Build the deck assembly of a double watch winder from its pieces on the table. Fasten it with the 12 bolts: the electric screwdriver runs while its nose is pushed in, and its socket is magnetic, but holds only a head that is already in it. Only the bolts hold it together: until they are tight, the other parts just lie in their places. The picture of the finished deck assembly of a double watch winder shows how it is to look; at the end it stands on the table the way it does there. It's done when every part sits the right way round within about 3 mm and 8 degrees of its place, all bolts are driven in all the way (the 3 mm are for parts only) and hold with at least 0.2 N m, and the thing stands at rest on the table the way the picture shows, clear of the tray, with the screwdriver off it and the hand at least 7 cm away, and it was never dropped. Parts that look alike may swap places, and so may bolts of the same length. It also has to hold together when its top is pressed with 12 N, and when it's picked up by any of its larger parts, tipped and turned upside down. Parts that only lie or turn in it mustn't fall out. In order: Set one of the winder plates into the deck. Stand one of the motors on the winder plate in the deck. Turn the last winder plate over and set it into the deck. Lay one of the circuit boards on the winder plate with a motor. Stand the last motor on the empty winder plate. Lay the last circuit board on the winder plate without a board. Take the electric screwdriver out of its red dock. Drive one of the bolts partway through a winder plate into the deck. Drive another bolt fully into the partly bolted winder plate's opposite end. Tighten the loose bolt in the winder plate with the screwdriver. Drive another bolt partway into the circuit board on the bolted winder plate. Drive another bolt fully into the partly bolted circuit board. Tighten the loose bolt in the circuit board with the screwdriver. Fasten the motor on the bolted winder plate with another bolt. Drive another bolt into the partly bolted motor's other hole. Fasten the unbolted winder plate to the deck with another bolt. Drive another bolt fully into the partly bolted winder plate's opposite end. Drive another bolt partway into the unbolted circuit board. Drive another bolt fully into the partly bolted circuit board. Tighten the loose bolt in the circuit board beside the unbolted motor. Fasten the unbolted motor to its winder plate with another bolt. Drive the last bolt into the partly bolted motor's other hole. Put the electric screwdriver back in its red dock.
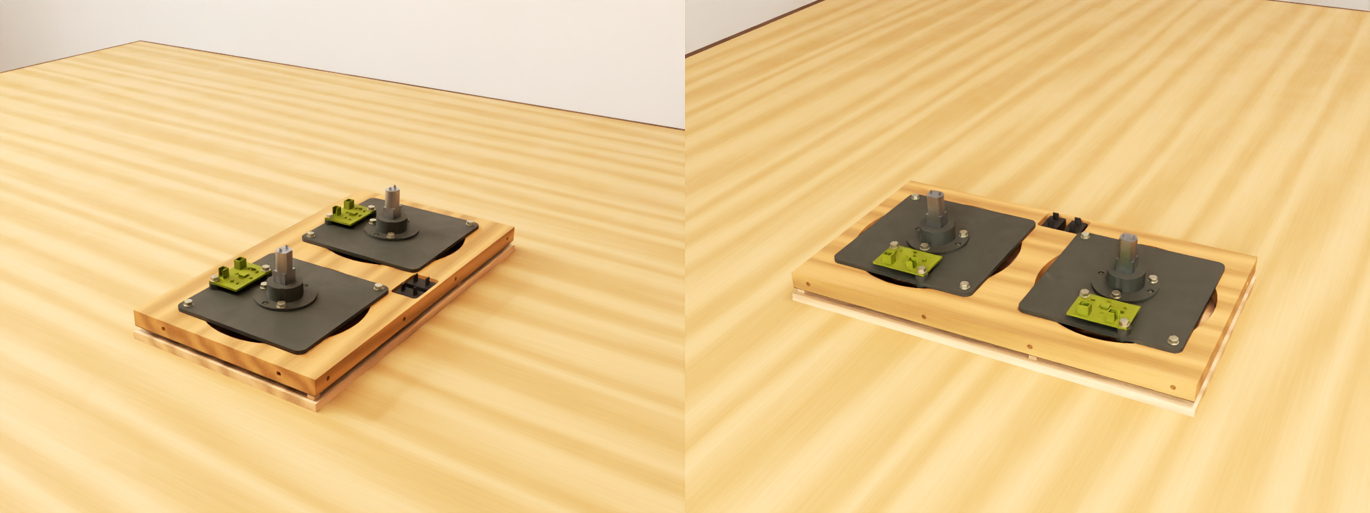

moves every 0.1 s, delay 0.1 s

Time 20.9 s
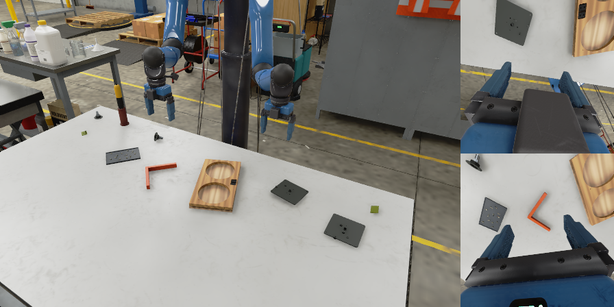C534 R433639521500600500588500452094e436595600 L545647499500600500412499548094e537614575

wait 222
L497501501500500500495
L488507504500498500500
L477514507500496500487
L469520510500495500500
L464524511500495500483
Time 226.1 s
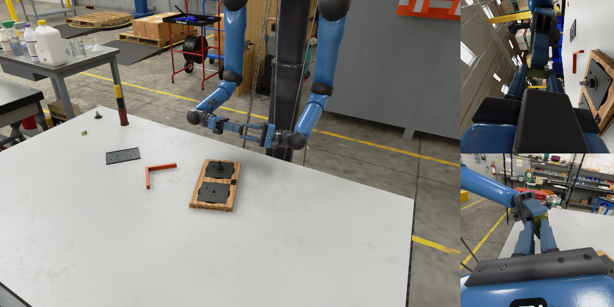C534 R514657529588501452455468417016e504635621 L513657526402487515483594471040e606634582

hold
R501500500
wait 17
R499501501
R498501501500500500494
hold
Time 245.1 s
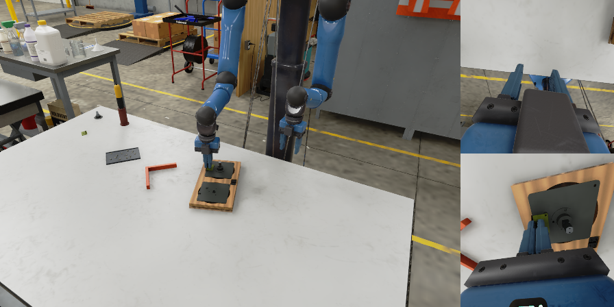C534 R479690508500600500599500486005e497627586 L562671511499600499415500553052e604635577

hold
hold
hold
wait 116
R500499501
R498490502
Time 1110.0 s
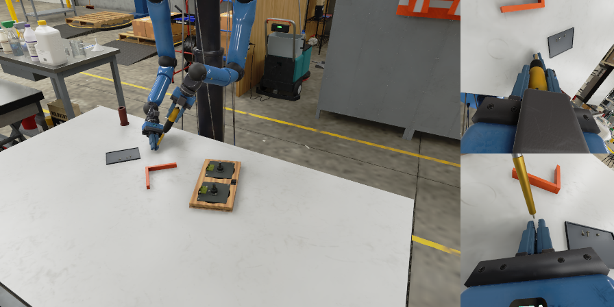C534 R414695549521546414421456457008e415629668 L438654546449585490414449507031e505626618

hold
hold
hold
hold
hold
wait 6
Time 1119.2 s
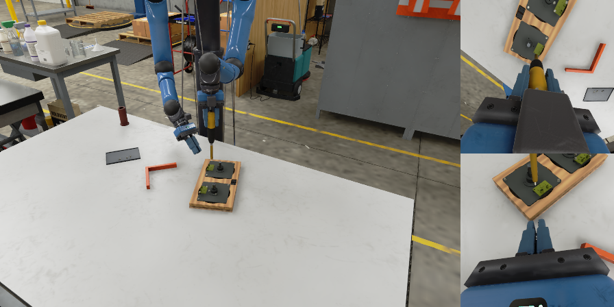C534 R469687528553565446434491425008e416629635 L483644511501599486401499483031e504614591

R527498489505495497500 L502503500
R516499494503497498500 L500503501
R506499498
L499499501500500499500
hold
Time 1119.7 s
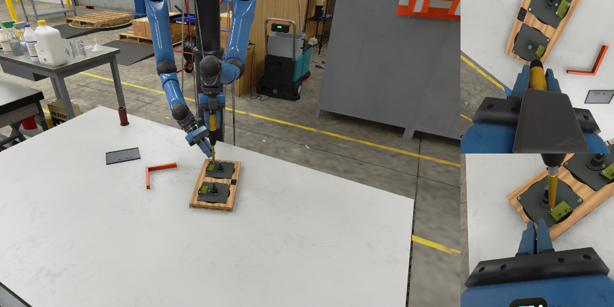C534 R482687523559567455440500420008e422625622 L484646510502599486401499483031e504614591

L500499501
R500500500
hold
hold
hold
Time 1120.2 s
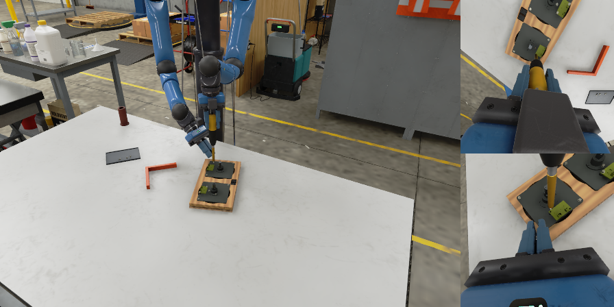C534 R482687523559567455440500420008e422625622 L484646510502599486401500483031e504614592

hold
hold
hold
hold
hold
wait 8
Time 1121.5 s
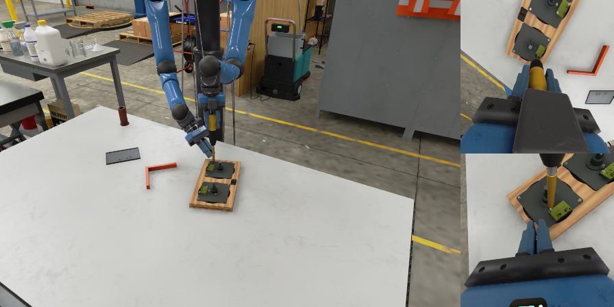C534 R482687523559567455440500420008e422625622 L484646511502599486401500483031e504614591

hold
hold
hold
hold
hold
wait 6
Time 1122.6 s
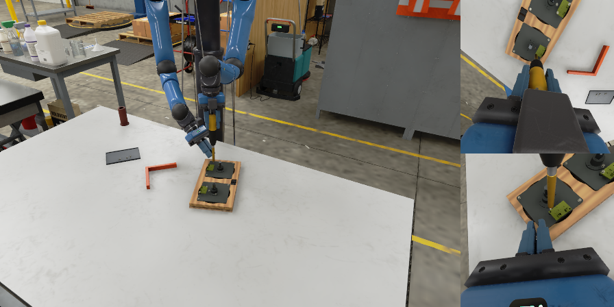C534 R482687523559567455440500420008e422625622 L484646511502599486401500483031e504614591

hold
hold
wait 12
L500499500
L500501500
L500503500
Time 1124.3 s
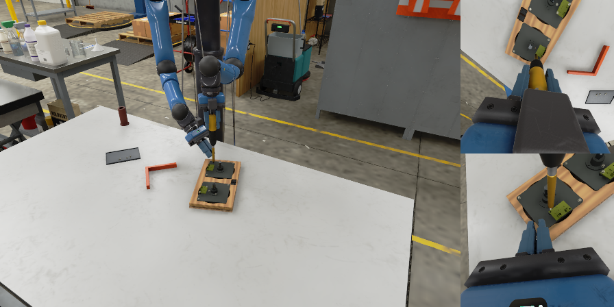C534 R482687523559567455440500420008e422625622 L484646510502599486401500483031e504614591

L500503501
L500502501
L500501501
L500501501
hold
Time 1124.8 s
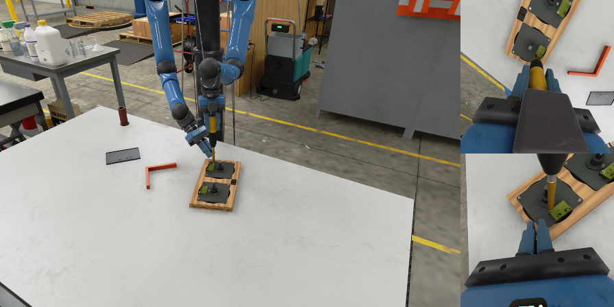C534 R482687523559567455440500420008e422625622 L484648510502599486401500483031e504614592

L499500501
L499500501
L500501501
L500501500
L500501500
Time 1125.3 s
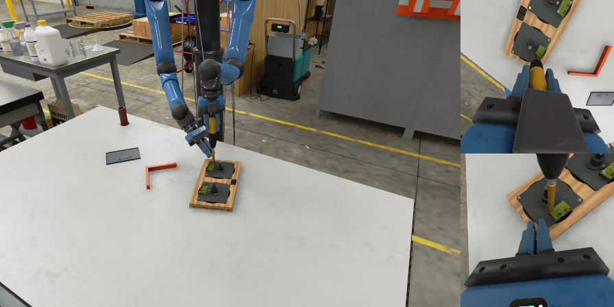C534 R482687523559567455440500420008e422625622 L484649511502599486401500483031e504614592

hold
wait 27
L501499501
L501500501
L500500501
L500501501
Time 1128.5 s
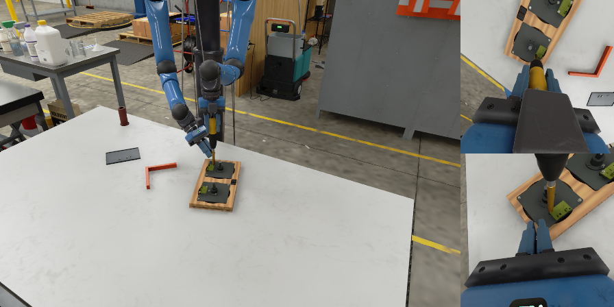C534 R482687523559567455440500420008e422625622 L484650511502599486401500483031e504614593

hold
L500500500
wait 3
L500500501
hold
hold
